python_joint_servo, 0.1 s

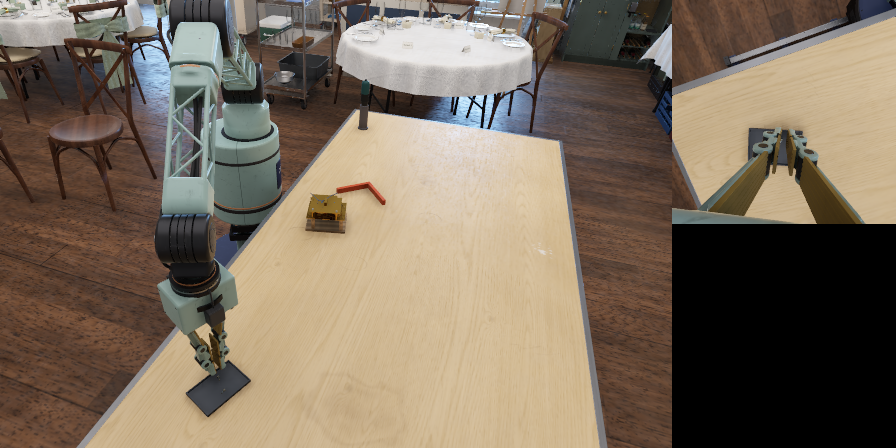R joints 91 57 70 0 53 140, 18 -969 48, 0 0 -100, 77 63 0, 11. Torso joints 50. Base. Camera 211 -1591 867, 8 80 -59, 100 -9 2
arm.servo_j([1.582, 0.994, 1.224, 0.003, 0.921, 2.447])
arm.gripper.move(0.011)
torso.move(0.050)
base.move(0.000, 0.000, 0.000)

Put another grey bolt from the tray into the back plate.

arm.servo_j([1.585, 0.997, 1.233, 0.003, 0.911, 2.527])
